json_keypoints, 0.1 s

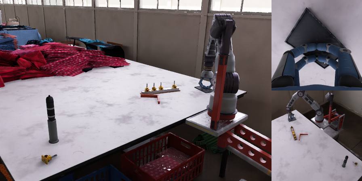R 676 -384 6, -2 3 -100, 91 42 0, 0, tips 18 -7 131, 18 8 131, -18 10 132, -18 -10 132. Base. Camera -363 1299 635, 70 -63 -33, -66 -75 2
{"arm": {"points": [678.4, -387.3, 126.3, 667.3, -388.4, 6.4, 685.4, -379.9, 6.3], "thumb": [18.4, -7.2, 131.0], "index": [18.4, 7.6, 130.7], "middle": [-18.4, 9.7, 132.0], "ring": [-18.4, -9.7, 132.2]}, "base": [0.0, 0.0, 0.000]}

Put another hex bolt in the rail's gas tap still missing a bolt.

{"arm": {"points": [678.4, -387.4, 128.3, 667.3, -388.4, 8.4, 685.4, -379.9, 8.3], "thumb": [18.4, -7.2, 130.0], "index": [18.4, 6.6, 129.7], "middle": [-18.4, 5.7, 129.1], "ring": [-18.4, -5.7, 129.2]}}
